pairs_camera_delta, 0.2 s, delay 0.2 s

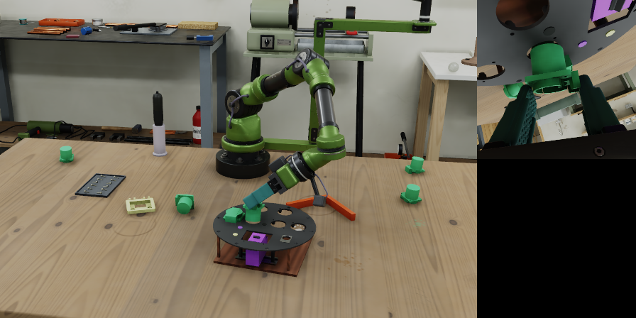R 35 93 1393, -77 55 32, -29 14 -95, 48. Camera 1466, 1 -93 -36

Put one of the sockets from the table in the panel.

position x=+1 y=+3 z=+2 rotation rx=+2.0 ry=-0.3 rz=-0.6 grip=-10
